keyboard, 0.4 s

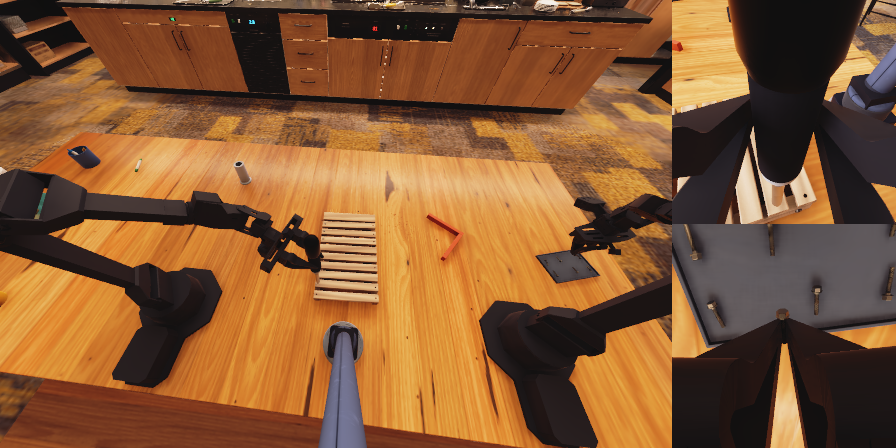R 742 613 342, 1 100 1, -100 1 -8, 2. L -48 482 241, 86 37 -36, -39 0 -92, 29. Camera 659, 0 81 59, 100 0 0

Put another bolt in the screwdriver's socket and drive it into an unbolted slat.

R> a1 r10 s2 x1 L> x5
